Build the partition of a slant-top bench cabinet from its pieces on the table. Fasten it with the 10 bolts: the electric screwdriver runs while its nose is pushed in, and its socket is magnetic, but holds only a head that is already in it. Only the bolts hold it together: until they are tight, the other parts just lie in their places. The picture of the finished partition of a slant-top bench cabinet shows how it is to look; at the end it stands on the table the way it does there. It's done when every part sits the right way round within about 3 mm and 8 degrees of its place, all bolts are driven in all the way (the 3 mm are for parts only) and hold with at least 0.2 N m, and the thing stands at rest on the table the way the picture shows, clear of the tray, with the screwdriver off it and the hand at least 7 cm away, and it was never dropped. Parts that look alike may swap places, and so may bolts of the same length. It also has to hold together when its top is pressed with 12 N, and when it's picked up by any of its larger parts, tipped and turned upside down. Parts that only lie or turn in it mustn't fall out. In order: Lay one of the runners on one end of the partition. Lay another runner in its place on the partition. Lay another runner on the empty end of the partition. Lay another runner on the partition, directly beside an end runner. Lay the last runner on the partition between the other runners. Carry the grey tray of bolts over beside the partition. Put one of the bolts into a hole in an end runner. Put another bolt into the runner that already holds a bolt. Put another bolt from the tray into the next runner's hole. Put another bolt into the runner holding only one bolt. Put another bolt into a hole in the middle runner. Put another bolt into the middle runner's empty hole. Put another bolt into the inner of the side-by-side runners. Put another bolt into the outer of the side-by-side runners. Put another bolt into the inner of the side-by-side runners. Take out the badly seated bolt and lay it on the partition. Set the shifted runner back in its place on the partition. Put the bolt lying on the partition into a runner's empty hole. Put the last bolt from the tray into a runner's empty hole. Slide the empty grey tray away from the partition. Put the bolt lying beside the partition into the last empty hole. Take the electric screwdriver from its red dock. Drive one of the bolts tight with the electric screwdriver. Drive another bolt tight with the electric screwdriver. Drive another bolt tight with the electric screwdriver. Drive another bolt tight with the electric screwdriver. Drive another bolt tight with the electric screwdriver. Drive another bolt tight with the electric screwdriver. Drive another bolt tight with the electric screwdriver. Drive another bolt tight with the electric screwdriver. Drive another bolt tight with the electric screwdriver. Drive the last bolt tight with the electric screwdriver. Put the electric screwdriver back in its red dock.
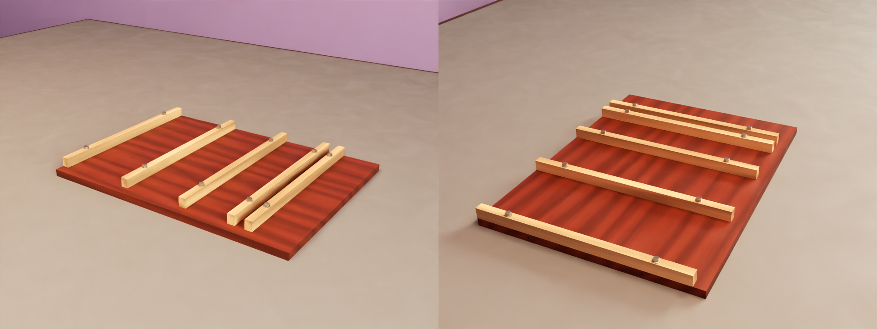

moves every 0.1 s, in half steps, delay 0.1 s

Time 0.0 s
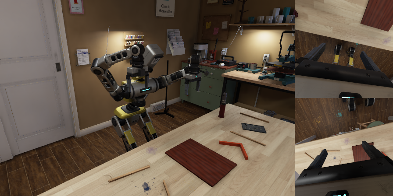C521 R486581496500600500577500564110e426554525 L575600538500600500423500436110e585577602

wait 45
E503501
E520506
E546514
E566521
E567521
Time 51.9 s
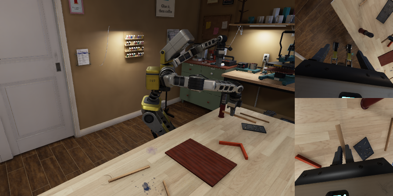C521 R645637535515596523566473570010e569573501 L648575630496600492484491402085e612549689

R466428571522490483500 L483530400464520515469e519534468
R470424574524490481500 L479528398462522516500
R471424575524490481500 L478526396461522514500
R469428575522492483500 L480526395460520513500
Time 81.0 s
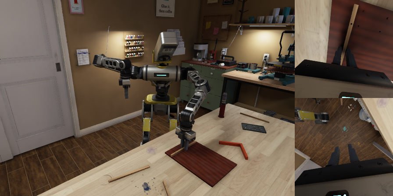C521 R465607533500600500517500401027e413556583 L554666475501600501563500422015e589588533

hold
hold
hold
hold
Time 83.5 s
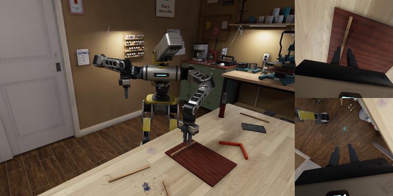C521 R465607533500600500517500401027e413556583 L561656478501600501568500427019e600580534

L581490550500476500500
L587494552500474500500
L590496549500472500500
L592492546500472500504
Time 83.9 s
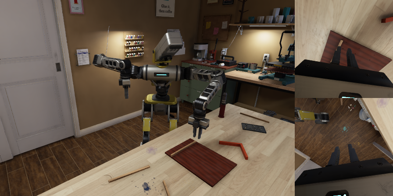C521 R465607533500600500517500401027e413555583 L577654488501600500580500439019e616575540

L591490548502472501500
L589488547502474501500
L590488549501474498500e573506566
L590488549501472498500
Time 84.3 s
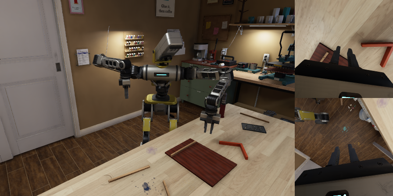C521 R465607533500600500517500401027e413555583 L597652498500600501590500457023e634573552

L590488549500472500500
L589490551500474500500
L589490551500474500504e549528582
L587488552501472498500
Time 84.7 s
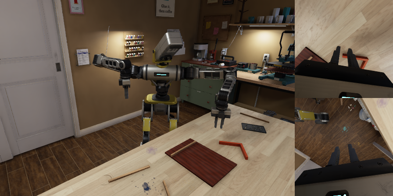C521 R465607533500600500517500401027e413555583 L617649510500600500597500477023e648575569

L586490550503472499500
L589494547500474500497
L593498546500474500500e521522571
L595494547500474500500
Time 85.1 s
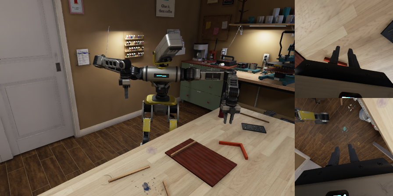C521 R465607533500600500517500401027e413557583 L636648520500600500600500497024e656582587

L595490547501472498500
L596488550501472498500
L595488549500474500500
L595490549500474500500
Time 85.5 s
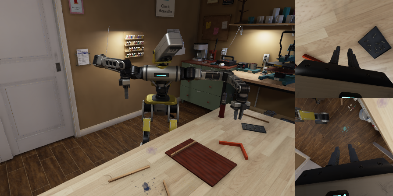C521 R465607533500600500517500401027e413556583 L657645531500600500598500518024e658588602

L593492548501472498500
L593492548501472498500
L593490548500474500500
L593490548500474500500
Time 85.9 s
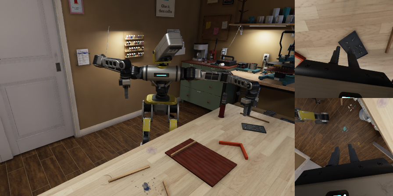C521 R465607533500600500517500401027e413556583 L680643543500600499592501540024e658592612

L590490549501472498500
L586490550501472498500e499504502
L580490547500474500500
L573492543500478500500
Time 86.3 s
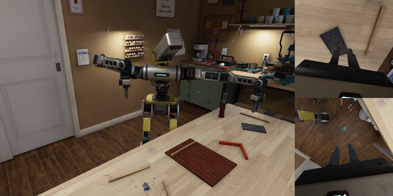C521 R465607533500600500517500401027e413556583 L697641553499600499583501556024e658593613

L561494536501482498500
L542496524501488498500
L523498512501494498500
L509498504
